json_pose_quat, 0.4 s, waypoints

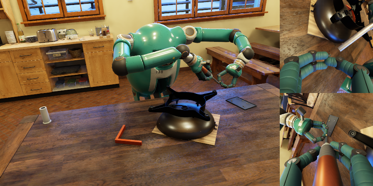R 441 99 230, -1 75 -66, 41 -59 -69, 18, tips 0 -19 146, 12 16 146, -12 17 146. L 439 203 135, -1 -72 -69, -64 -52 56, 0, tips 0 5 129, 12 -5 130, -12 -4 130. Base. Camera 1248 -638 614, -85 34 -41, 41 91 -8
{"right": {"position": [0.441, 0.099, 0.230], "rotation": [0.407, -0.889, -0.194, -0.081], "gripper": 0.018, "thumb": [0.000, -0.019, 0.146], "index": [0.012, 0.016, 0.146], "middle": [-0.012, 0.017, 0.146]}, "left": {"position": [0.439, 0.203, 0.135], "rotation": [0.371, 0.863, -0.317, 0.131], "gripper": 0.000, "thumb": [0.000, 0.005, 0.129], "index": [0.012, -0.005, 0.130], "middle": [-0.012, -0.004, 0.130]}, "base": [0.000, 0.000, 0.000]}

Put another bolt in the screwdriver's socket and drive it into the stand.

{"right": {"position": [0.442, 0.101, 0.228], "rotation": [0.406, -0.889, -0.193, -0.081], "gripper": 0.003, "thumb": [0.000, 0.001, 0.137], "index": [0.012, 0.003, 0.141], "middle": [-0.012, 0.000, 0.139]}, "left": {"rotation": [0.371, 0.864, -0.316, 0.130], "thumb": [0.000, 0.004, 0.128], "index": [0.012, -0.003, 0.129], "middle": [-0.012, -0.003, 0.129]}}
